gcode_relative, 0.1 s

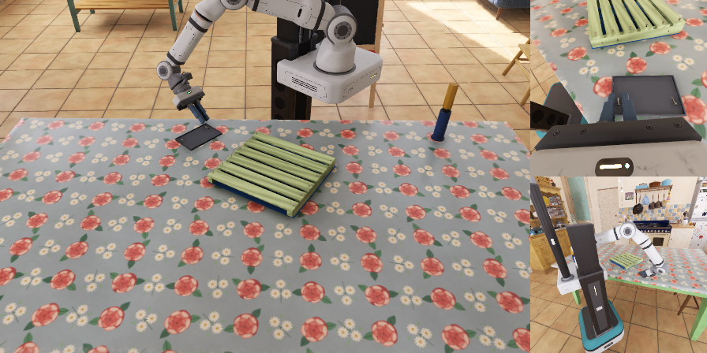R -173 -478 802, 77 5 -63, 7 -100 1, 12. Base. Camera 957 -1316 1672, -54 55 -64, 72 69 0

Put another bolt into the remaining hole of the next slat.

G91 G1 X0.3 Y0.0 Z-1.3 A0.2 B-0.2 C0.0 S11.8
